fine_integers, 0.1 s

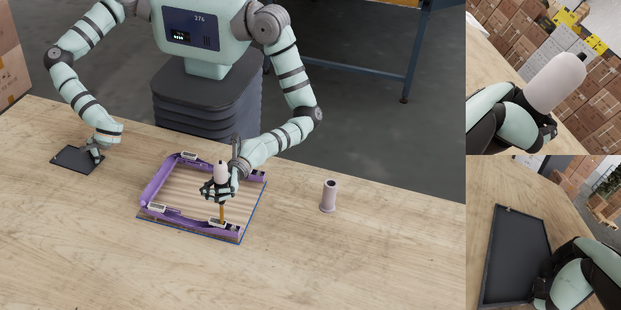R 423 -211 0, 13 -11 -99, -63 -77 0, 2, tips 15 29 90, 15 50 92, 5 36 62. L 592 261 186, 71 -70 0, -70 -71 8, 0, tips 13 -31 102, 17 -38 104, 4 -35 101. Base. Camera 1477 688 1132, -71 -28 -64, -37 93 1
42276,-21064,21,28943,-10342,2519,220,1470,2856,9032,1501,5041,9168,479,3631,6244,59249,26084,18591,17734,-6469,17081,0,1336,-3147,10163,1740,-3778,10356,358,-3528,10074,0,0,0

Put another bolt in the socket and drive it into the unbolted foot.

42266,-21071,-200,28931,-10340,2500,625,1374,2499,9240,1409,5119,9229,470,3636,6259,59299,26141,18432,17697,-6461,17116,0,1696,-4707,9679,1436,-1449,8838,375,-3521,10087,3,-2,0
